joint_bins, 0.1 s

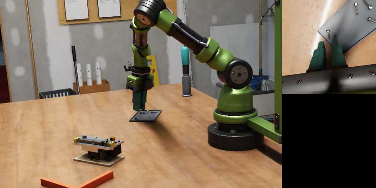R joints 6 48 -69 113 43 63 118, 218 -354 57, 7 -12 -99, -87 -50 0, 16. Camera 561 1185 455, -22 -95 -22, -97 24 -7

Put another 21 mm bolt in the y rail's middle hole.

132 132 131 123 130 129 128 44
